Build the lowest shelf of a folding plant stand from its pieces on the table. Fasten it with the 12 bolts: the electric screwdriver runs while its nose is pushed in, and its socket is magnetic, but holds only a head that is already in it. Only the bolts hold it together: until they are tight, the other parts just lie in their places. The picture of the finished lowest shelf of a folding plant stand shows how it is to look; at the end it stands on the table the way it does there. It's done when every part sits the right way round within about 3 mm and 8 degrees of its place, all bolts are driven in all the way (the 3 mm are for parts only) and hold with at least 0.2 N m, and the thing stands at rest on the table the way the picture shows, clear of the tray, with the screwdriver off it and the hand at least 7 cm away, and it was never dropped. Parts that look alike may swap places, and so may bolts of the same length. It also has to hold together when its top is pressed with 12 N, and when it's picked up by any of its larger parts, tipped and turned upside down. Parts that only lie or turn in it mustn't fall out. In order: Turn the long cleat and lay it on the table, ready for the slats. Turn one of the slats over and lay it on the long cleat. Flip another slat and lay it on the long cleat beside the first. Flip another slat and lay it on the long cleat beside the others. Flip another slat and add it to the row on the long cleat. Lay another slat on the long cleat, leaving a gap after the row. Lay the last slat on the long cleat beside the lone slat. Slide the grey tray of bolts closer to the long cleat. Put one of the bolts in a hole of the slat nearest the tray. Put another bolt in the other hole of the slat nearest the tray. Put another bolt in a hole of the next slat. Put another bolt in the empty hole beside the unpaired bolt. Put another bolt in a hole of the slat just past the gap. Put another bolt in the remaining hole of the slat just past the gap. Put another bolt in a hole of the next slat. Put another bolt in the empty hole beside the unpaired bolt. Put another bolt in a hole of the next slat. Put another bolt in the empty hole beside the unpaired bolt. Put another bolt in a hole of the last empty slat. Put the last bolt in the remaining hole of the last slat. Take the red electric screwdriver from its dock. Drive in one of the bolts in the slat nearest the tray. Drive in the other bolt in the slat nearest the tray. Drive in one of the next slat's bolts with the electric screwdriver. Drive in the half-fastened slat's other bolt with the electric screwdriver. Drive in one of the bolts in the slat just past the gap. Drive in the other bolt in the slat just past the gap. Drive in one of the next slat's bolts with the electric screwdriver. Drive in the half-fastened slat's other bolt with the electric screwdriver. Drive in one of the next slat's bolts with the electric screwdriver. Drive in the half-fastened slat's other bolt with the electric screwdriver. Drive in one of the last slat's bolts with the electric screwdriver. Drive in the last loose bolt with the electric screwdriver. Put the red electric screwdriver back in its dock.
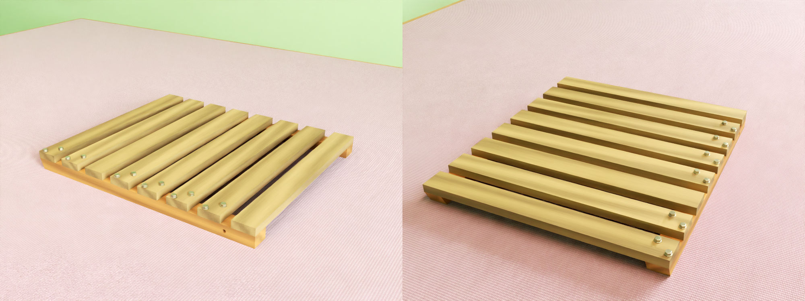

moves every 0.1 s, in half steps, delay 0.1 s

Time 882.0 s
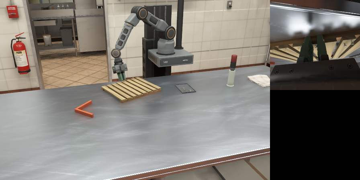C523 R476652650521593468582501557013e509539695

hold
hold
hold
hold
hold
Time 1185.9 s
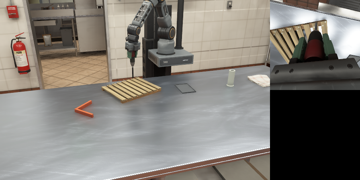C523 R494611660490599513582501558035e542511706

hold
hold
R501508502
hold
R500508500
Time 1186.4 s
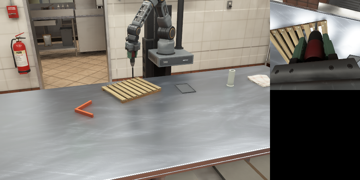C523 R494612660490599512582501558035e542511706

hold
R500508500
hold
hold
hold
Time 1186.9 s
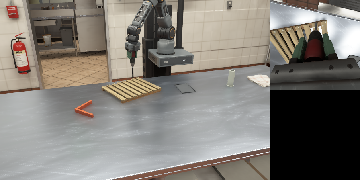C523 R494612660490599513582501558035e542511705

hold
R501508502
hold
hold
R500508500
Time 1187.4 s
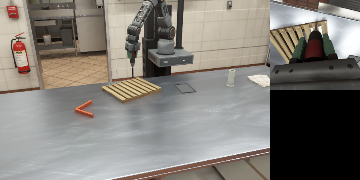C523 R494612660490599512582501558035e542511705

hold
hold
hold
hold
hold
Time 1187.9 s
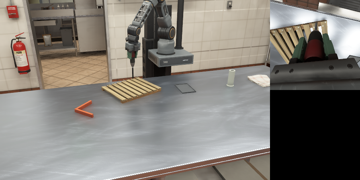C523 R494612660490599512581501559035e542511705

hold
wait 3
R500506500
R497504500502500499500
R492502496505500494500
R481504489509500486500
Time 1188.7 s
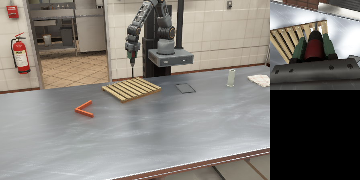C523 R493612660490599513582500558035e541511705

R475508484514500482500
R474510482515500481500
R474510482515500481500
R472512483515502481500
R472512483515502481500
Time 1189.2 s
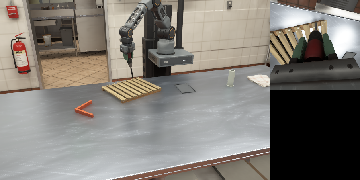C523 R487612656506597524580480557035e532519697

R475512484514500482500
R479512486512500486500
R483510491510500490500
R488506494505498494500
R492500496503498498500
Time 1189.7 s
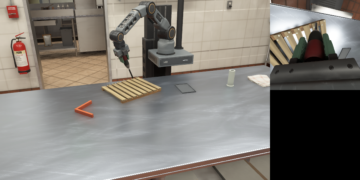C523 R481614651522591535575461553035e522531688

R496492498
R502478503496500508500
R507468502489500516500
R502466493482500526500
R493474480479500531500
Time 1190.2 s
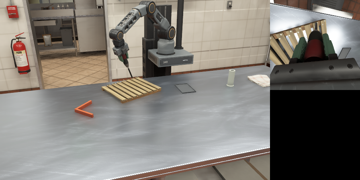C523 R480611651518593533577466554035e524528690

R485482474477500533500
R484490472479500529500
R487496477484500522500
R492498486491500514500
R496498495495500506500
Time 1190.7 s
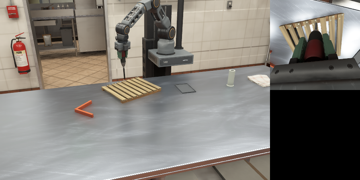C523 R477607645492599514582498558035e531521695

R499496498
hold
hold
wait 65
R502500499
R503504498
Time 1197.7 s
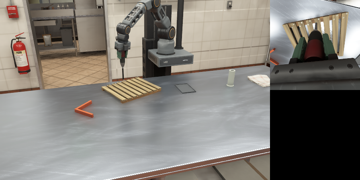C523 R477607644490599512582502558035e532520695

R503508498
R502510499
R500510500
R500508500
R500508500
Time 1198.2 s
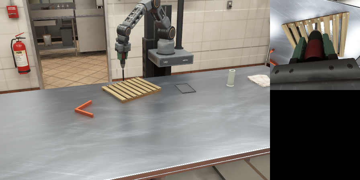C523 R477609644489599512582501558035e531521694

R500512500
R502512499
R502510499
R502510499
R500510500
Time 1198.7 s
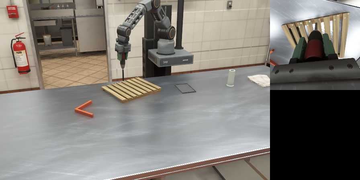C523 R477610644489599513582502558035e531521694

hold
R500510500
R501510502
hold
hold
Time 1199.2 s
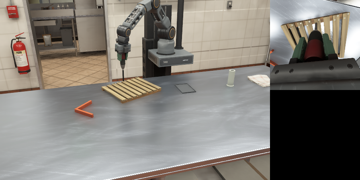C523 R477611644490599513582501558035e531521694

R500508500
hold
R500508500
hold
hold
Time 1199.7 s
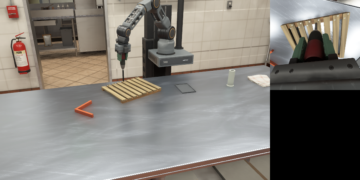C523 R477611644490599513582501558035e531521694

R502508499
hold
hold
R500508500
hold
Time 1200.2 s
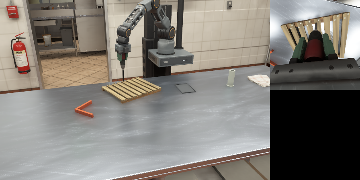C523 R477611644489599513582501558035e531521694

hold
R500508500
hold
R500508500
hold
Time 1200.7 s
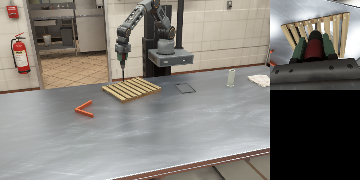C523 R477611644490599513582501558035e531522694

R500508500
hold
R500510500
hold
hold
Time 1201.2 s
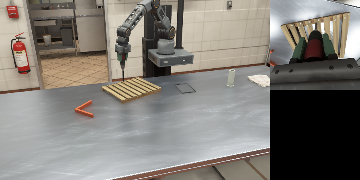C523 R477612644490599512582501558035e531522694

R502508499
hold
hold
hold
hold
